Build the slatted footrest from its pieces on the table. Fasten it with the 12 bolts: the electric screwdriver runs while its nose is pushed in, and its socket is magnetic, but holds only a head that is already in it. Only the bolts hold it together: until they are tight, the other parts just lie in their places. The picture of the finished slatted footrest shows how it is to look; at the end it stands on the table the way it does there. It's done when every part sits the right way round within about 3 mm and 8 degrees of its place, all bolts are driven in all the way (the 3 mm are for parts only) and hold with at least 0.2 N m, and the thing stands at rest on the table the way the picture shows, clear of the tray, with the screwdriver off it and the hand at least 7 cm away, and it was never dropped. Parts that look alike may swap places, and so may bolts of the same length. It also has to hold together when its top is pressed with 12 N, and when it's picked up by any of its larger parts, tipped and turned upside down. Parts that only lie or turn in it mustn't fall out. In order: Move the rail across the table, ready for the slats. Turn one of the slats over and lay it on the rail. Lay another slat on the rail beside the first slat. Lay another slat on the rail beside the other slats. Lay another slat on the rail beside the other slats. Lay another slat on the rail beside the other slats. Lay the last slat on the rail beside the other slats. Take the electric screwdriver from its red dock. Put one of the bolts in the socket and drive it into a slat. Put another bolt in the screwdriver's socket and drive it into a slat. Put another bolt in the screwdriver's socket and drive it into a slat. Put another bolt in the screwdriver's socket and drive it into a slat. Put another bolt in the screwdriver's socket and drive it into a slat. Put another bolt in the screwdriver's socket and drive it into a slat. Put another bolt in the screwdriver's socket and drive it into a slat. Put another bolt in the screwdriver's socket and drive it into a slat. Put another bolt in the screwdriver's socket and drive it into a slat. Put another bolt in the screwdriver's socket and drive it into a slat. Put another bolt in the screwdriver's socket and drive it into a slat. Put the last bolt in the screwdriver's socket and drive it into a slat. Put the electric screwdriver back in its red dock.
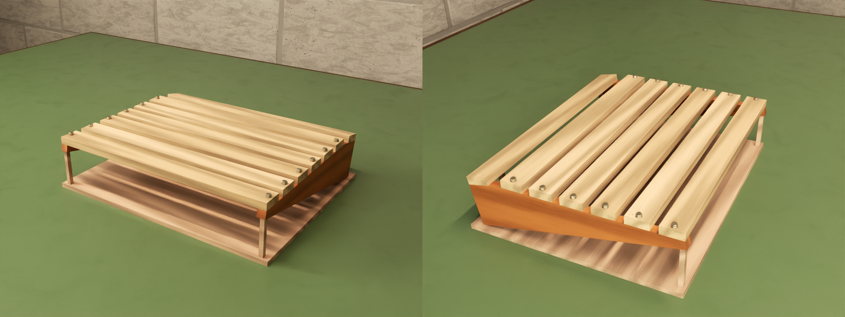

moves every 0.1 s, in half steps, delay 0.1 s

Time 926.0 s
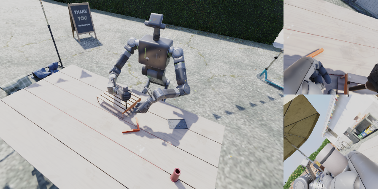C541 R493679459599491494493484402000t536563603i519535572m505535574r492529569l480528568e442697563 L495709449437561548533466588004t517467606i518439608m506457574r490460566l479461560e596692493

Rm501505477
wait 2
Ri502510482e650574484
Rl499512480
R496518501
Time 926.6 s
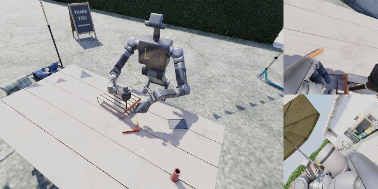C541 R494678460600492495494482402000t536563603i519535572m506535574r492529569l480527568e454705561 L495709449437561548533466588004t517467606i518439608m506457574r490460566l479461560e596693493

hold
Rm500506477
Rr498514481
R498508501
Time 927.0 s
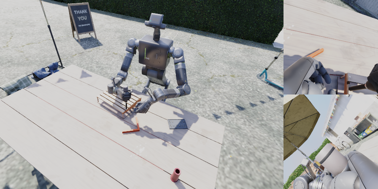C541 R493679459599492494493484402000t536563603i520535572m506535574r492529569l480528568e460706560 L496709449437561547533466588004t517467606i518439608m506457574r490460566l479461560e596692493

hold
Rl498512481
hold
hold
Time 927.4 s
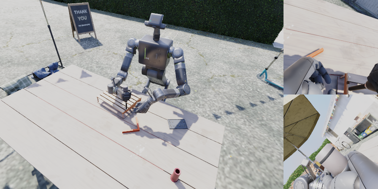C541 R493679459599491494493484402000t536563603i520535572m506535574r491529569l480528568e460706560 L495709449437561548533466588004t517467606i518439608m506457574r490460566l479461560e596692493

hold
hold
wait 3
Ri502511483m499505477
hold
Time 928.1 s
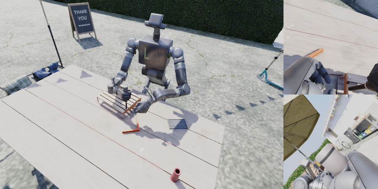C541 R493679459599491494493484402000t536563603i520535572m505535574r491529569l480528568e460706560 L495709449437561548533466588004t517467606i518439608m506457574r490460566l479461560e596692493

hold
Rr498513481
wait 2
Rm500505477
L502496500t500501500i500499500
R500504502e497500505 L511492497
R496500499e489496503 L523486491
R488494491508500492500e482490498 L541476485
R478492480517502484500 L557470479498504500500
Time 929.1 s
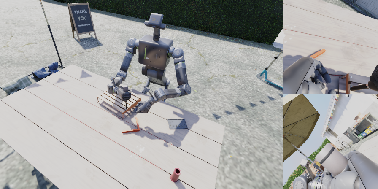C541 R493678459599491494493485401000t536563603i520535572m505535574r491529569l480528568e459706560 L498707448437561548533466588006t517468606i518438608m506457574r490460566l479461560e597692493

R469494467524500479500 L573472473494510500500
R465496458529500474500 L583480473487520501500
R463500458532500473500l498511480 L588496479480532499500
R461502459532502473500 L588506485473544499500
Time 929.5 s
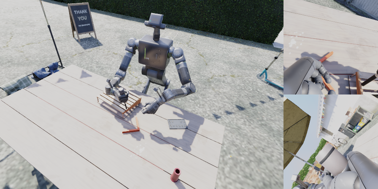C541 R487677452597478491491503400000t536563603i520535572m505535574r491529569l480528568e457702557 L513703443441564549541471586006t517468606i518438608m506457574r490460566l479461560e606688493

R461506457530502472500m501505477 L587520491467554500500
R467508461529502476500i501511483 L588526495463558501500
R479504476518500484500 L587530497461560500500
L587530497461560500500
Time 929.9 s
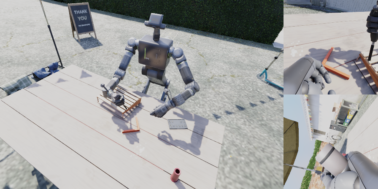C541 R479678443592464484493524403000t536563603i519535572m506535574r491529569l479528568e456697551 L531707440459576551570489571006t517468606i518438608m506457574r490460566l479461560e614686494

R500488502 L586530495463560501500
R501480504r498514482 L586530493463560499500
R501474504l499512480e491496502 L588528495461560499500
R501472504 L587528499461562499500
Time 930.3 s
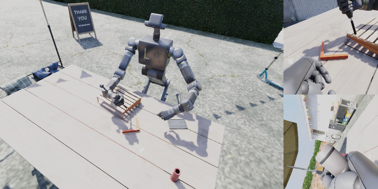C541 R479676442591463484494525403000t536563603i519535572m506535574r491529569l479528568e455696550 L551715439481589541594505533006t517468606i518438608m506457574r490460566l479461560e618683494

R501464504 L588530502463562501500
R504452507498500500500 L588530502463560501500
R516450517492500498500i502510483 L590532502461560500500
R533452531486500497500 L586530503463558499500
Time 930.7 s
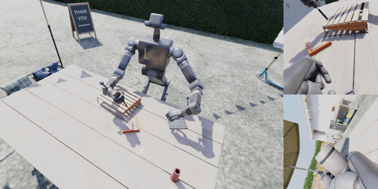C541 R481668444591461485494523403000t536563603i519535572m506535574r491529569l479528568e454696551 L569721439494598521599509490006t517468606i518438608m506457574r490460566l479461560e623681495

R550462546481498495500m500505477 L580526503466554498500
R564470555475498494500r499513481 L565520502471544499500
R573478564469498490500 L547512501480534499500
R574480566468498490500e559542529 L531506501487522501500
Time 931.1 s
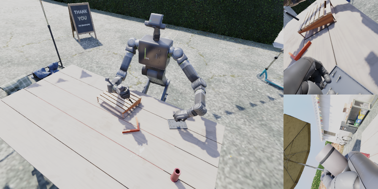C541 R493662454589455493495508400000t536563603i519535572m505535574r491529569l480528568e462704557 L583727439498600502591503458006t517468606i518438608m506457574r490460566l479461560e627679497

R567482560469496490500e541532527 L514500501
R557482551475496494500e524520520
R540486537483498496500e513512514 L497498503
R527488525488498497500e506506508
